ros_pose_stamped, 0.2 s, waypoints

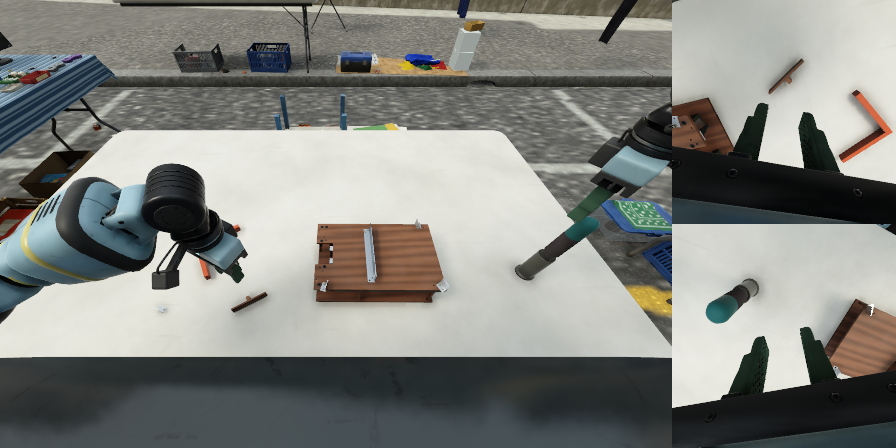R 439 -437 296, -2 -1 -100, -58 81 0, 34. L 380 214 172, 0 0 -100, 46 89 0, 34. Base. Camera 155 0 611, 62 0 -78, 0 -100 0
right_pose: {position: {x: 0.4389, y: -0.4373, z: 0.2964}, orientation: {x: 0.306, y: -0.952, z: 0.002, w: 0.013}}
right_gripper: {position: 0.0344}
left_pose: {position: {x: 0.3796, y: 0.2145, z: 0.1723}, orientation: {x: -0.237, y: -0.971, z: -0.002, w: 0.003}}
left_gripper: {position: 0.0336}
base: {forward: 0.0000, left: 0.0000, turn_left: 0.000}

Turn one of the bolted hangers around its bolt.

right_pose: {position: {x: 0.4269, y: -0.3954, z: 0.2964}, orientation: {x: 0.412, y: -0.911, z: 0.000, w: 0.011}}
left_pose: {position: {x: 0.3806, y: 0.1785, z: 0.1693}, orientation: {x: -0.366, y: -0.930, z: -0.002, w: 0.002}}
base: {forward: 0.0000, left: 0.0002, turn_left: 0.000}
